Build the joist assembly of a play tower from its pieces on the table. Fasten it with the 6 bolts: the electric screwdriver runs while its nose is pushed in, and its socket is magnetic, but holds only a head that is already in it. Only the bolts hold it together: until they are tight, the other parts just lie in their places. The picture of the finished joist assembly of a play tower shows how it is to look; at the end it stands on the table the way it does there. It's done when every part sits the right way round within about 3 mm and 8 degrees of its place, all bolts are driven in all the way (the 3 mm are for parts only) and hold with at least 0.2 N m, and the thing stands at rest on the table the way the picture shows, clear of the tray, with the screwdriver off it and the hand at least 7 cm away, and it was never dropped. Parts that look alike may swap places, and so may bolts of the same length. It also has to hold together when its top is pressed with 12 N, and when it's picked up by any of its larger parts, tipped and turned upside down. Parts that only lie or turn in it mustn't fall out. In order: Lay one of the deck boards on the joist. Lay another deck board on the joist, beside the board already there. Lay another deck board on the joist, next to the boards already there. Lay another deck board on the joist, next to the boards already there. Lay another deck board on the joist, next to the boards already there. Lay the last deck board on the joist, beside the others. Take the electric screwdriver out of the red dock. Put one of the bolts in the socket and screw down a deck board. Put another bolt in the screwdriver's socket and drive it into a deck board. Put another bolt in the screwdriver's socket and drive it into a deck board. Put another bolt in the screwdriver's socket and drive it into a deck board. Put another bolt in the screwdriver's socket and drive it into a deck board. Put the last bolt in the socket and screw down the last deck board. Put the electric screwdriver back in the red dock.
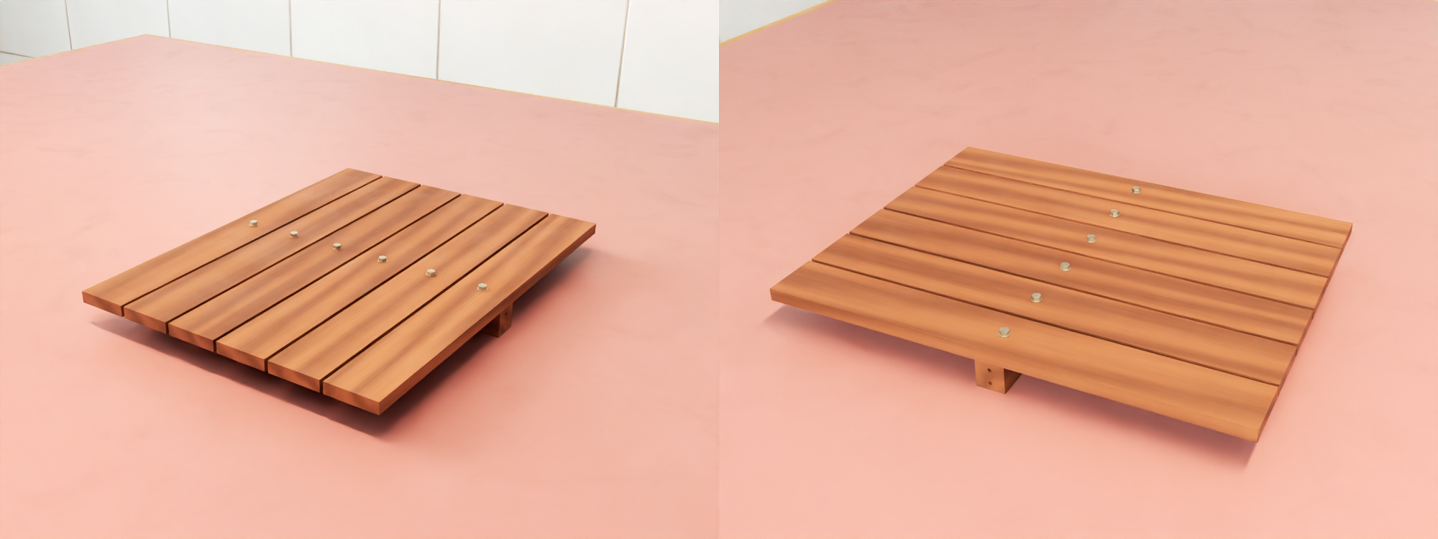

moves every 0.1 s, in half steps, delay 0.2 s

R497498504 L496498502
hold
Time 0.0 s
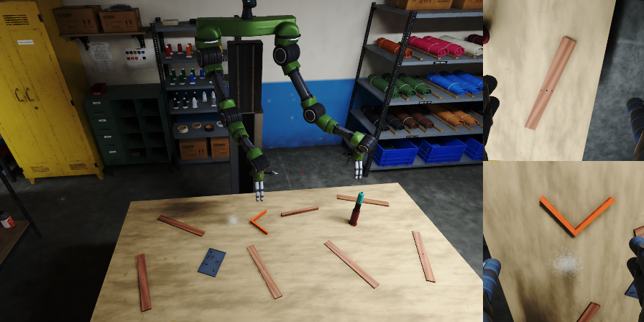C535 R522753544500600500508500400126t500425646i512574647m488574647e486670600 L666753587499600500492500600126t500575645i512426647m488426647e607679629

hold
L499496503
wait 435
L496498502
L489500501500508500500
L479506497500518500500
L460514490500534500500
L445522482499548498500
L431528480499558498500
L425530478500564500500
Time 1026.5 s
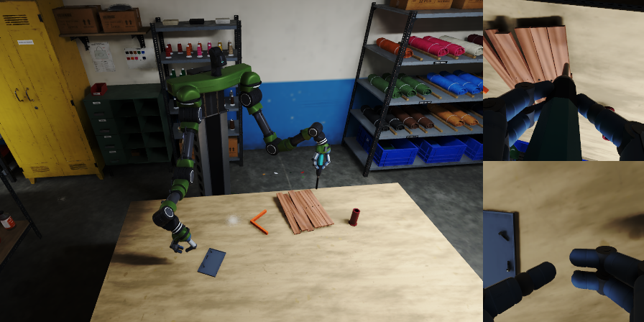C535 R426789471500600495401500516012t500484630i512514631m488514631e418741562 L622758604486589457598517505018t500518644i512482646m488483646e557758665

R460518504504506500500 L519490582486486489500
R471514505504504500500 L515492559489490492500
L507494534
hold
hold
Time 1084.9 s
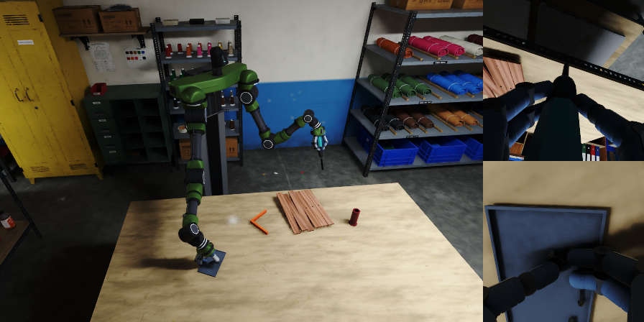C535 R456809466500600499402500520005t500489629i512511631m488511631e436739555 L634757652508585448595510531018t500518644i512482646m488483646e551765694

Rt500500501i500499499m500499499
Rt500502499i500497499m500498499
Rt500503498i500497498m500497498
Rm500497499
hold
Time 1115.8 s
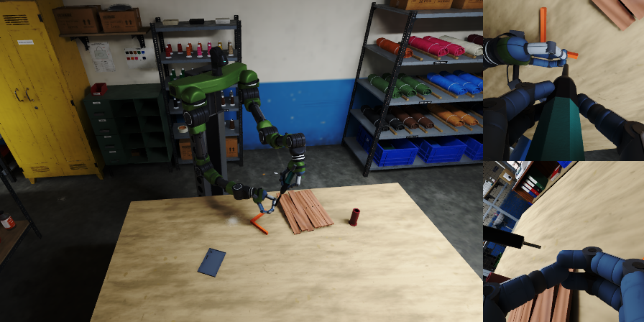C535 R543777526563532429431566469000t500496629i512503630m488504630e437774624 L558733529461592492569523432018t500518644i512483646m488483646e541711622

hold
hold
hold
hold
hold
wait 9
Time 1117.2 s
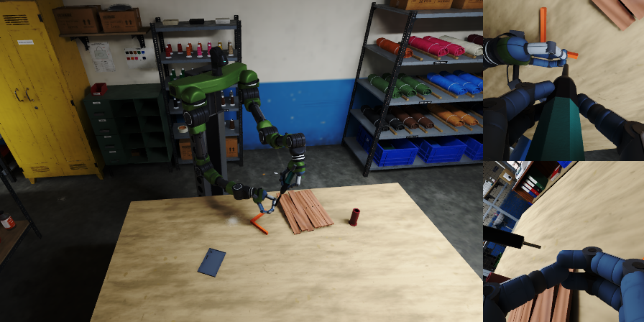C535 R543777526563532429431566469000t500496629i512503630m488504630e437774624 L558733529461592492569523432018t500518644i512483646m488483646e541711622

hold
hold
hold
hold
hold
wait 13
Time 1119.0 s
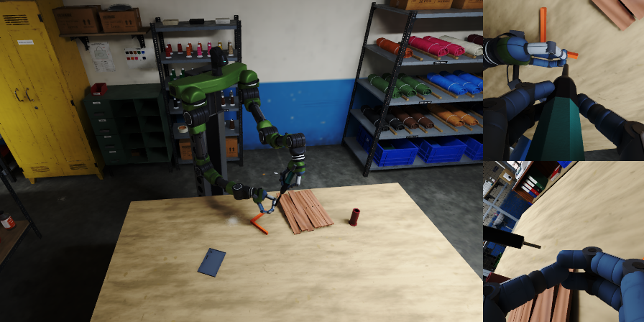C535 R543777526563532429431566469000t500496629i512503630m488504630e437774624 L558733529461592492569523432018t500518644i512483646m488483646e541711622

hold
hold
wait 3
Lm500518493
hold
hold
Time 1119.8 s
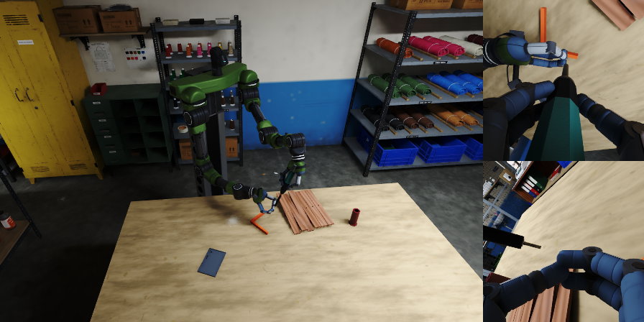C535 R543777526563532429431566469000t500496629i512503630m488504630e437774624 L558733529461592492569523432018t500518644i512483646m488483646e541711622

hold
hold
hold
hold
hold
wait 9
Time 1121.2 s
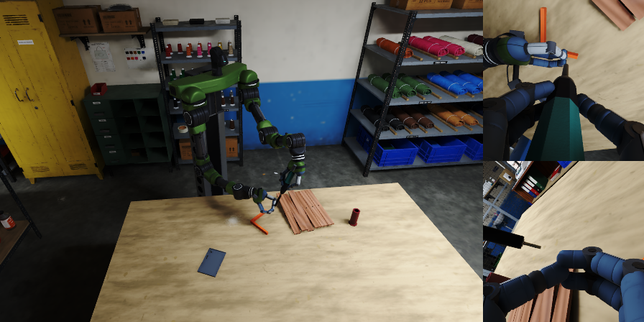C535 R543777526563532429431566469000t500496629i512503630m488504630e437774624 L558733529461592492569523432018t500518644i512483646m488483646e541711622

hold
hold
hold
Li500520492
hold
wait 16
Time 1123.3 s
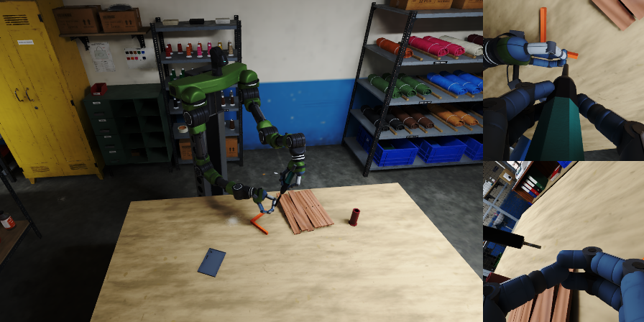C535 R543777526563532429431566469000t500496629i512503630m488504630e437774624 L558733529461592492569523432018t500518644i512483646m488483646e541711622

hold
hold
hold
hold
hold
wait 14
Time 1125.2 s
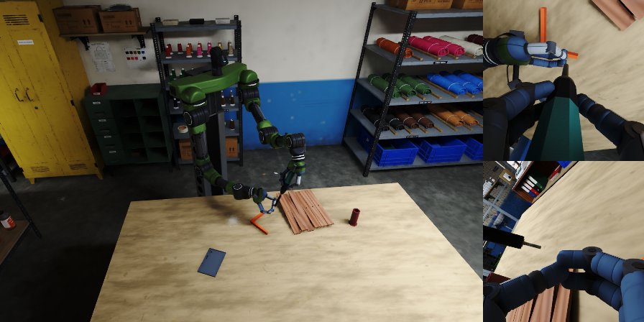C535 R543777526563532429431566469000t500496629i512503630m488504630e437774624 L558733529461592492569523432018t500518644i512483646m488483646e541711622

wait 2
L503488505
L504468509501498497500
L510442511505494496500
L516416515506490495500
L524396517508488494500
L528382522509486491500
L536378525510482489500
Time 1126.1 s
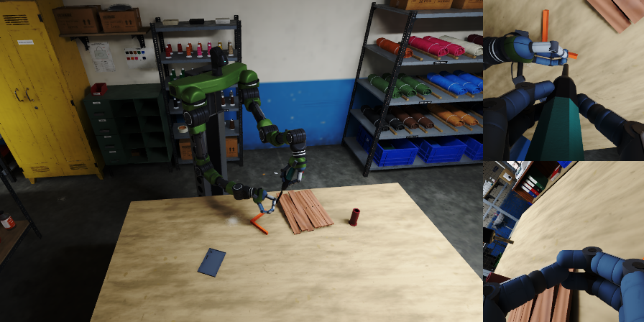C535 R543777526563532429431566469000t500496629i512503630m488504630e437774624 L559725530463593492571523434018t500518644i512483646m488483646e541707620

L547386533515476486500
L557414539518470482500
L564462547522464481500
L566516546521464479500
L560564542520468482500
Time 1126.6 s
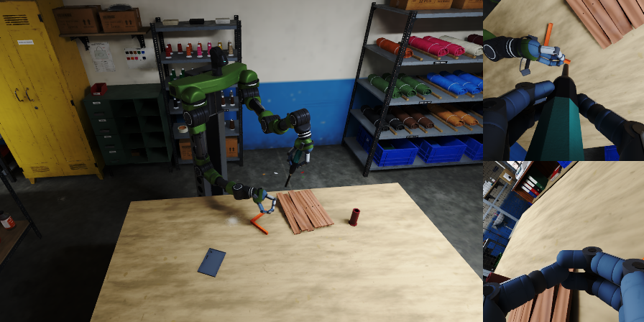C535 R543777526563532429431566469000t500496629i512503630m488504630e437774624 L570701536474596497584521450018t500518644i512483646m488483646e544687617

L550594536518472482500
L541614529515478486500
L533620527512482488500
L526622523509484491500
L523622520507486492500
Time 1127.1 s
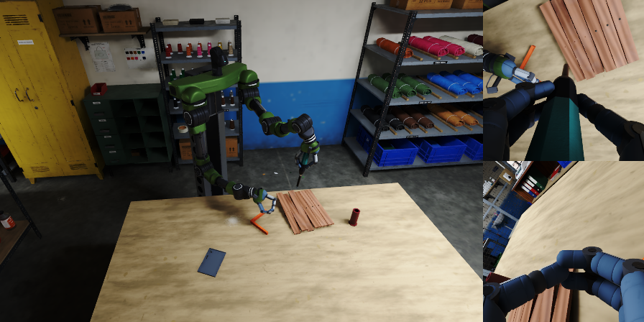C535 R543777526563532429431566469000t500496629i512503630m488504630e437774624 L581714543485599505595516471018t500518644i512483646m488483646e545695619

L523622516507488492500
L521622516508490494500
L519616516506490495500
L516602515505490496500
L511578513502492495500
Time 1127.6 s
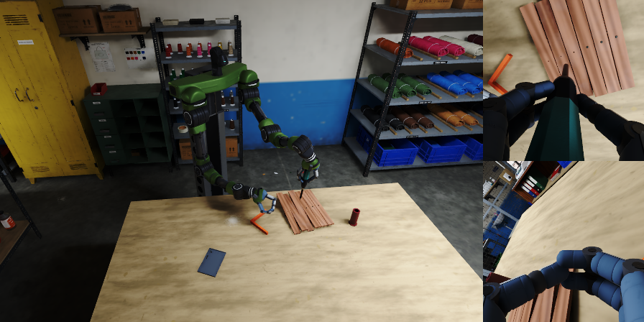C535 R543777526563532429431566469000t500496629i512503630m488504630e437774624 L587742547490599511598512482018t500518644i512483646m488483646e544709622

L506552508503496496500
L501524506
hold
hold
hold
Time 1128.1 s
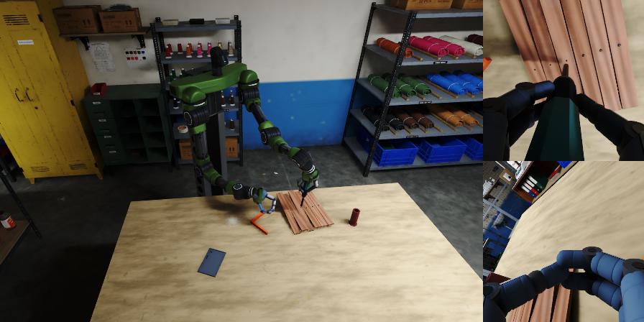C535 R543777526563532429431566469000t500496629i512503630m488504630e437774624 L589759549492599513599510487018t500518644i512483646m488483646e544714624

hold
hold
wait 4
R492498497501500502500
R475500490502502504500t500497500i500503501m500502500
R450504475503504507500t500493501i500507501m500506500
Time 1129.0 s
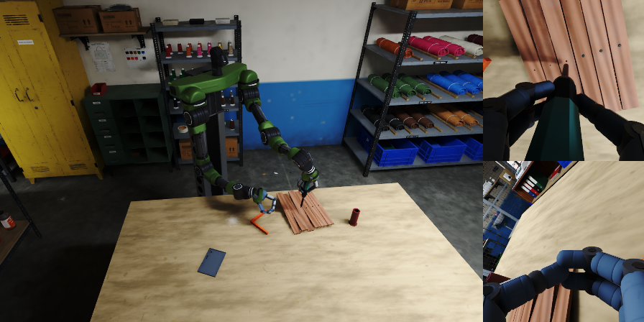C535 R543777526563532429431566469000t500496629i512503630m488504630e437774624 L589759549492599513599509487018t500518644i512483646m488483646e544714624

R426508460506506513500t500487501i500513501m500512500
R408510451508506516500t500493500i500507500m500506500
R398512445509508520500t500489500i500511500m500511500
R395512442510510522500t500495500i500505500m500505500
R394512440513512523500t500488500i500512500m500512500
